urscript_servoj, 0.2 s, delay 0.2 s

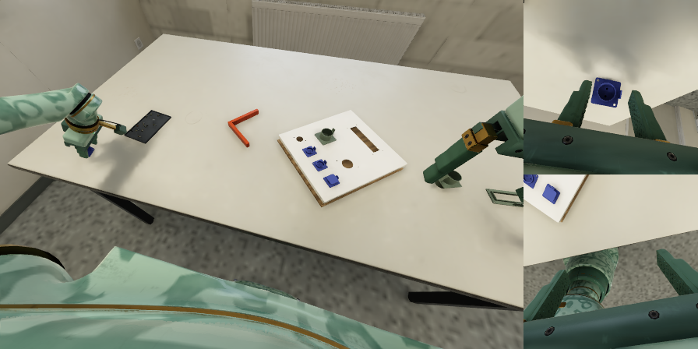R joints 122 61 -86 131 -111 124 -151, 370 -241 287, 0 0 -100, 0 -100 0, 110. L joints 83 77 -99 80 -149 90 -89, 411 669 34, -13 53 -84, -97 -23 0, 48. Torso joints 255. Base. Head 15 58. Camera 168 18 515, 51 14 -85, 26 -97 0
servoj([2.1278, 1.0634, -1.5096, 2.2809, -1.9392, 2.1578, -2.6378]) # right
rq_move(0) # right
servoj([1.4518, 1.3512, -1.7276, 1.3900, -2.5938, 1.5775, -1.5560]) # left
rq_move(145) # left
set_torso([0.255])
set_base([0.000, 0.000, 0.0000])
set_head([0.2604, 1.0129])

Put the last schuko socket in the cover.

servoj([2.1274, 1.0645, -1.5088, 2.2816, -1.9386, 2.1567, -2.6376]) # right
servoj([1.4249, 1.3390, -1.7272, 1.3541, -2.5734, 1.5312, -1.5443]) # left
set_base([0.000, 0.000, 0.0001])
